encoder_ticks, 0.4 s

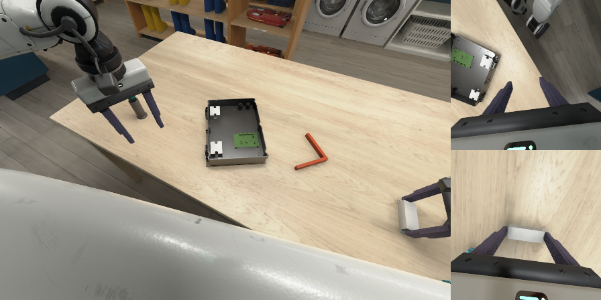R joints 81 80 -109 91 -93 63 -67, 386 -509 24, 0 -1 -100, 98 -18 0, 102. L joints 94 70 -87 123 -86 95 -75, 369 300 216, 0 0 -100, -79 61 0, 75. Torso joints 376. Base. Camera 138 17 571, 53 13 -84, 24 -97 0
2968,2955,812,3083,993,2760,1284,102,3112,2850,1059,3449,1075,3124,1199,75,376,0,0,2048

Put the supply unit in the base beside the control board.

2964,2954,812,3079,993,2754,1283,102,3112,2850,1059,3449,1075,3124,1199,75,376,0,0,2048
